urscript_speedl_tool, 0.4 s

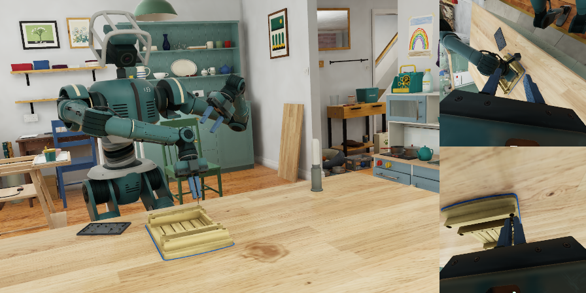R -107 371 1283, 16 91 -39, 93 0 38, 6. L -56 157 1469, -56 71 -43, 57 70 43, 48. Base. Camera 447, -1 16 99, 100 8 0

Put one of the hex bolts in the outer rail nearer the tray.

speedl(in_tool([0.002, 0.000, 0.004, -0.02, 0.00, 0.01]), a=5) # right
rq_move(255) # right
speedl(in_tool([0.000, 0.000, 0.000, 0.00, 0.00, 0.00]), a=5) # left
rq_move(144) # left
set_base([0.000, 0.000, 0.000])
